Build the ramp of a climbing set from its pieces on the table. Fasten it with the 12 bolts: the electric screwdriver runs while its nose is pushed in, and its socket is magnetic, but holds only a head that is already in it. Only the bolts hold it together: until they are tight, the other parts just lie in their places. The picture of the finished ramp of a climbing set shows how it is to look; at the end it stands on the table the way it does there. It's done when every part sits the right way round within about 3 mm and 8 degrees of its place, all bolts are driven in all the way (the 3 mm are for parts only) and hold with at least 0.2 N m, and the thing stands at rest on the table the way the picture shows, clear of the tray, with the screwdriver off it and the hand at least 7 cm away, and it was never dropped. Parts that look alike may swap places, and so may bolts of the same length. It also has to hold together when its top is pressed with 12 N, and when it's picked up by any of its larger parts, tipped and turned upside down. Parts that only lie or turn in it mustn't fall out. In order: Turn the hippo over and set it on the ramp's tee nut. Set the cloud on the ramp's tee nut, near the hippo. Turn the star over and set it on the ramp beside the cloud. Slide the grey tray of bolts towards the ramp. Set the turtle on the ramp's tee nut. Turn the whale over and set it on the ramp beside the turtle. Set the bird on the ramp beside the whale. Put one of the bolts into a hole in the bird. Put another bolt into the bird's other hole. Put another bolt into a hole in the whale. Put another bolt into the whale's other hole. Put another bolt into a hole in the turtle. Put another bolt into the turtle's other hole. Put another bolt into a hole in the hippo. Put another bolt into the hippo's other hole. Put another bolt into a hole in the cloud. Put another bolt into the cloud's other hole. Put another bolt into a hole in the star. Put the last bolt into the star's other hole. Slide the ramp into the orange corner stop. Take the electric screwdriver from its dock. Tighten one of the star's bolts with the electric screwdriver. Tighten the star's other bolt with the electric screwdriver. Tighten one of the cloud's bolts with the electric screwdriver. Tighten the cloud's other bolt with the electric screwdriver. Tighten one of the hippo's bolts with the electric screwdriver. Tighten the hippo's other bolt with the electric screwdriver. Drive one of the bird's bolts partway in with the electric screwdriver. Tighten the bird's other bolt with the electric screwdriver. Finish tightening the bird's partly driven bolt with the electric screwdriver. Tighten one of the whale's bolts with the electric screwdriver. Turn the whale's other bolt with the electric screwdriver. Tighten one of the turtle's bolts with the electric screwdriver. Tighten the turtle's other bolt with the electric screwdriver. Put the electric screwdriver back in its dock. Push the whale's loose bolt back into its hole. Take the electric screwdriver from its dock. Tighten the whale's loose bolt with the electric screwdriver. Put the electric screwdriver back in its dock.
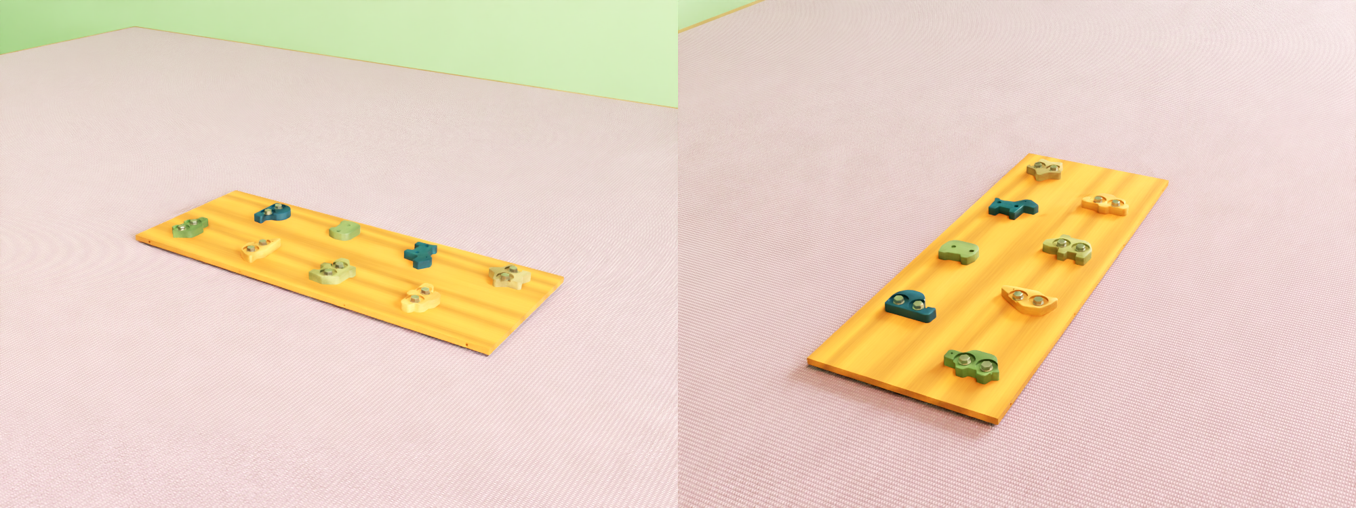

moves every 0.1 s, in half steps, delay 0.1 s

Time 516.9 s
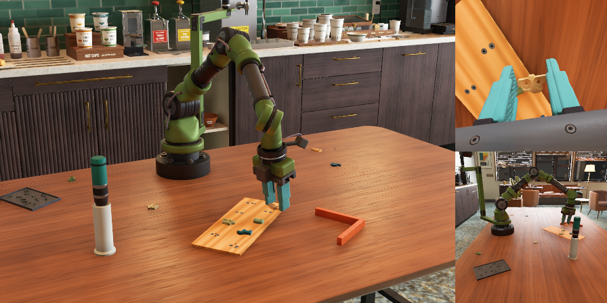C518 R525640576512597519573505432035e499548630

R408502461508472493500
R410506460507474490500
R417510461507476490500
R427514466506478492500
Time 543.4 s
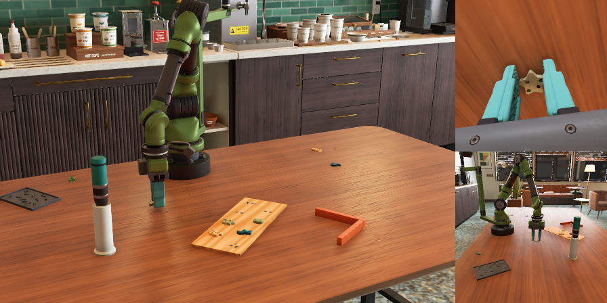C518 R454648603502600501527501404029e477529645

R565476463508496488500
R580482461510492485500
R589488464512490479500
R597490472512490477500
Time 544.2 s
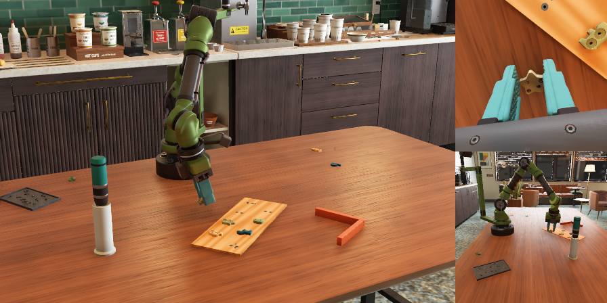C518 R491642592530593521541507409029e483536636

R603494491520486465500
R599494485520486465500
R597496479518488464500
R597498477518488464500
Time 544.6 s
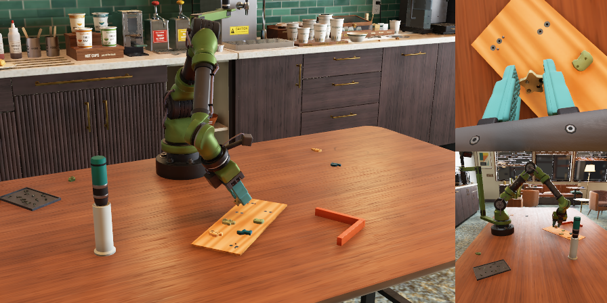C518 R511640590547581536552508415029e484542628

R595500476520488465500
R593502475520488465500
R593504475520488465500
R585506477519490467500
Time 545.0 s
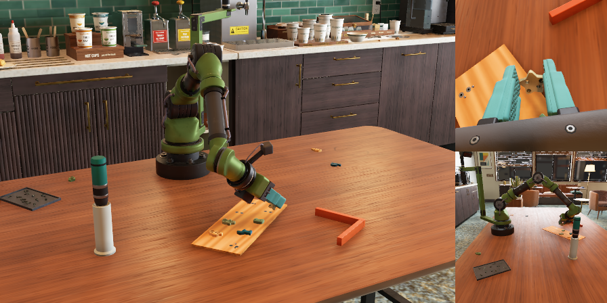C518 R535640584562557554563504422029e486563612

R571512484516492472500
R554516486512496479500
R536516491509498487500
R521514495504498493500
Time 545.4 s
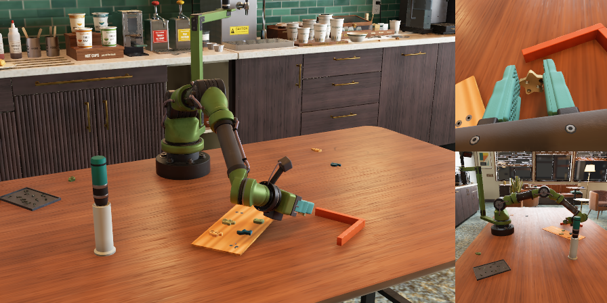C518 R548642580568539563568501426029e488578607

R510512498
R504508500
hold
R500502500500500500500
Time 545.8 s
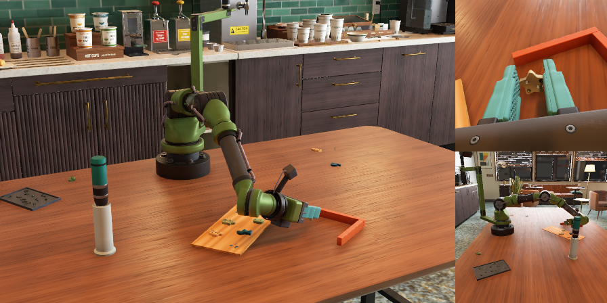C518 R551644580568535564568500427029e489584606

hold
hold
hold
R498500499500500500508
R498502499
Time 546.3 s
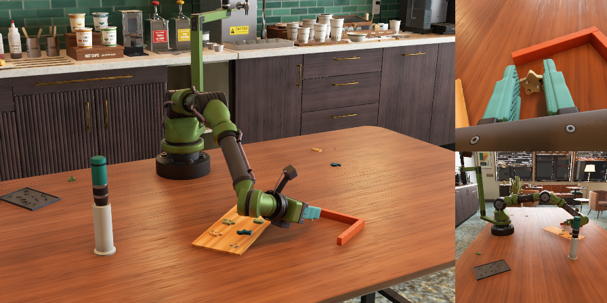C518 R551644580568535564568500427029e489584606

R497506496502502501500
R497510496
R496510498
R495506497
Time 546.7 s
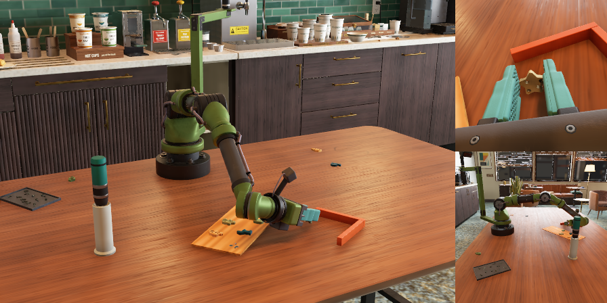C518 R551646579569535564568501426029e488586605

R496504496
R495502493
R493502492
R491502491
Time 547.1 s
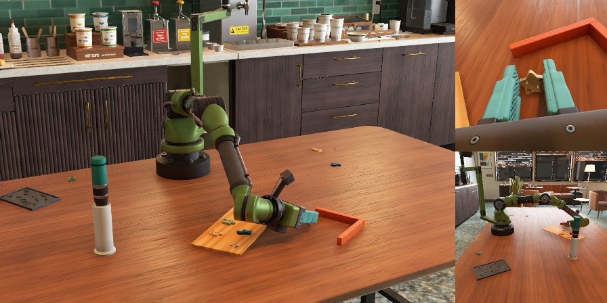C518 R549647578569535564568501426029e488587605

R490502493
R491502491
R491502491
R491502491
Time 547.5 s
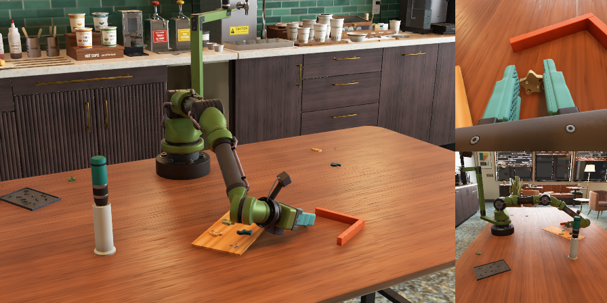C518 R547647576569535564568501426029e486589604

R491502491
R490504493
R490506493
R492506494
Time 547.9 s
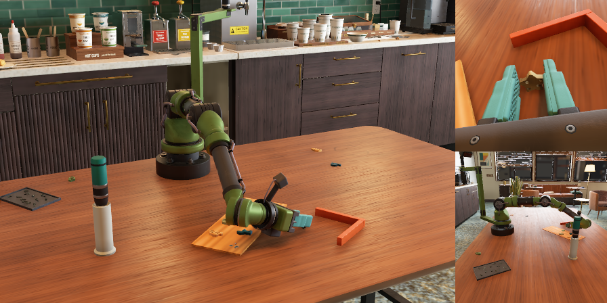C518 R545647574569535564568500426029e486591604

R492508494
R491510491
R492510494
R496506496495500506500
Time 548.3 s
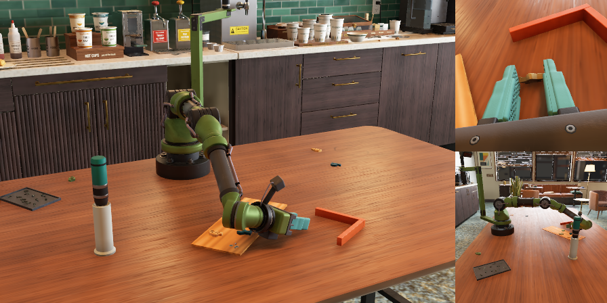C518 R544648573569535564568500426029e484594603

R496506498487500512500
R500504500483500516500
R500504500480500522500
R502502501479500525500
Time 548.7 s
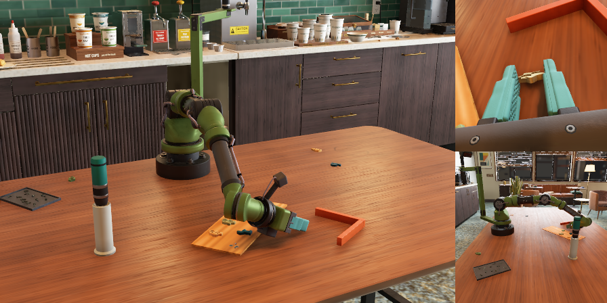C518 R543649572564550559568500426029e487585605

R502502501476500526500
R500502500475498528500
R500504500475498528500
R500504500476500526500
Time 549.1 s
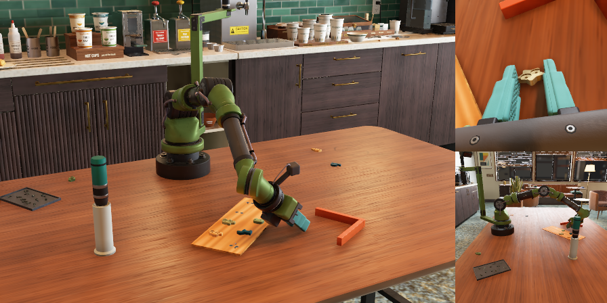C518 R543650572553569549568500427029e492575609

R500504500474500525500
R500504500473500527500
R500504500475500528500
R500504500476500526500
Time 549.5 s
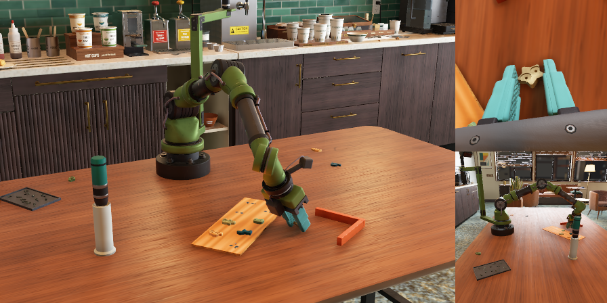C518 R543651572537586534568500426029e499566617

R500506500476500526500
R499506502475500528500
R499506502476500526500
R500506500479500525500
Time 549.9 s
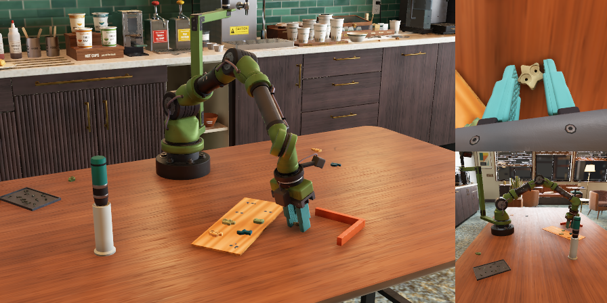C518 R542652572516598514568500426029e509559628

R500506500480500522500
R500506500483500516500
R498504499487500513515
R498502499493500510510
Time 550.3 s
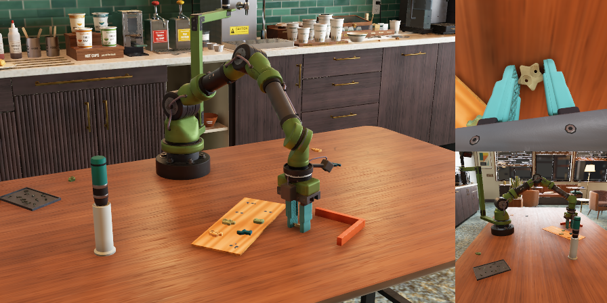C518 R542652572504600502568499426029e514559634

hold
hold
hold
hold
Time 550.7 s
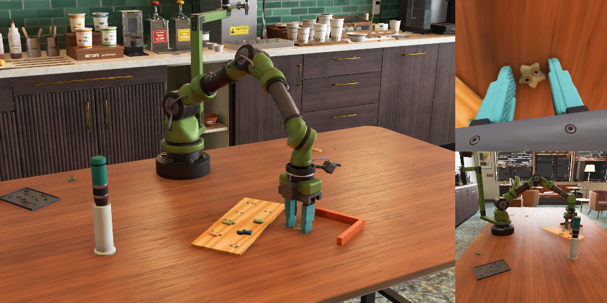C518 R542653572500600501568500426039e515559635

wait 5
Re492496494
hold
hold
hold
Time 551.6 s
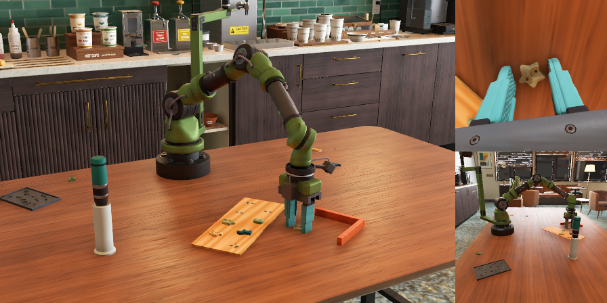C518 R542652571500600501568500426039e514559635

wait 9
R500500500500500500505
R500500500500498500500
R500502500
R500502500500498500500
R500502500500498500496
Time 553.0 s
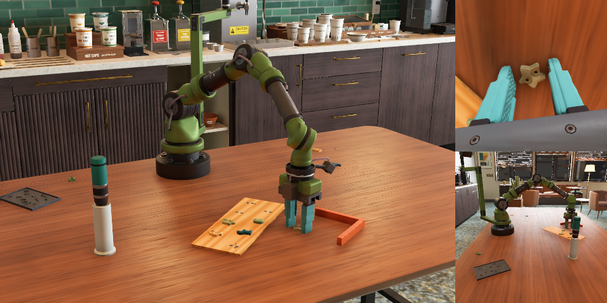C518 R542653571500600501568500427042e514559635

hold
hold
hold
R500502500500500500496
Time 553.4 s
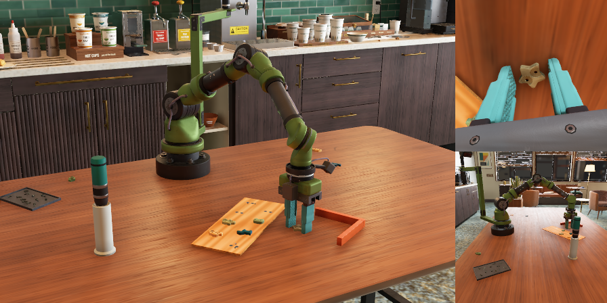C518 R542653571500600501569500428039e514559634

hold
R500502500500500500496
hold
R500502500501500498496
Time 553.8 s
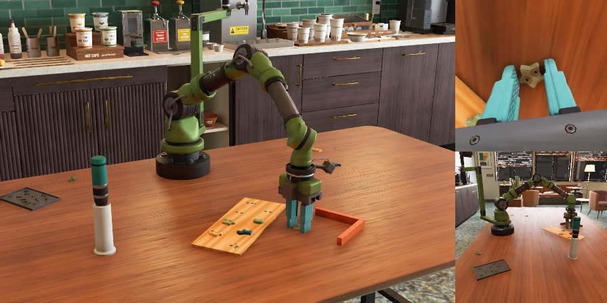C518 R542653571500600500569500428030e514559635

hold
R500502500500500500496
hold
hold
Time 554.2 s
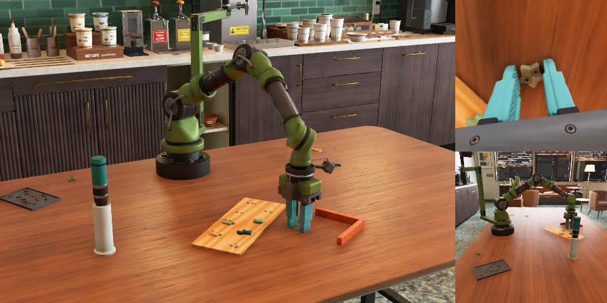C518 R542653571501600501569500427029e514559634

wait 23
R500498500
R500494500
R499486497500502500500
R492478494
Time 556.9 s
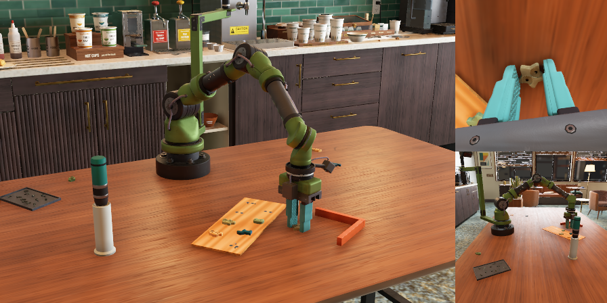C518 R542651571501600501568500427029e514558635

R480472486500504500500
R465468476500506500500
R449470463500510500500
R436476454500512500500
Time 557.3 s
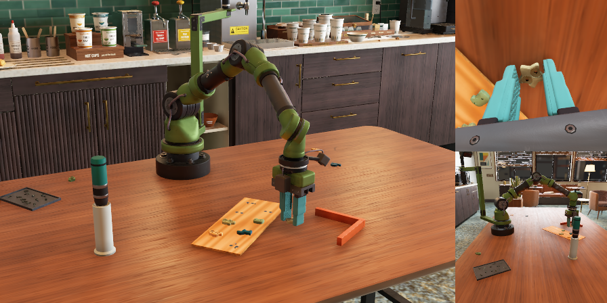C518 R534645566501600501565500424029e510556633

R425482449500514500500
R419490446500514500500
R420498445500514500500
R421504447500512500500
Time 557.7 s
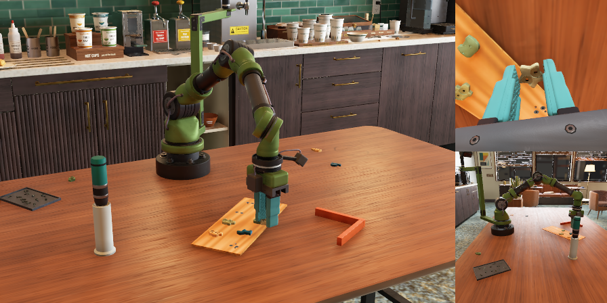C518 R517642555501600501556500417029e503557626

R429508454500510500500
R445514462500510500500
R462518472
R478518482497504501500
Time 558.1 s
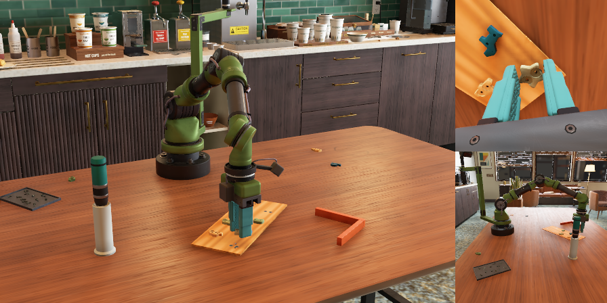C518 R505645546501600501551500414029e497561619

R489514490
R495510497
R500506500
hold
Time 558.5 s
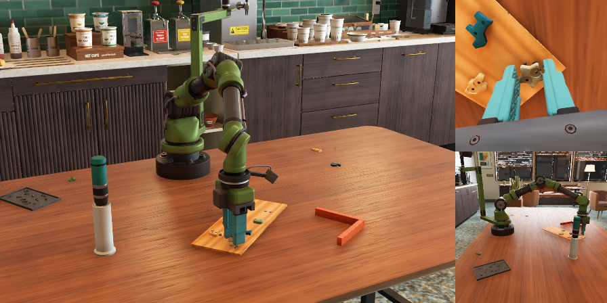C518 R503648545501600500550500413029e497562618

hold
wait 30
R498502499
R498506499
R498508499
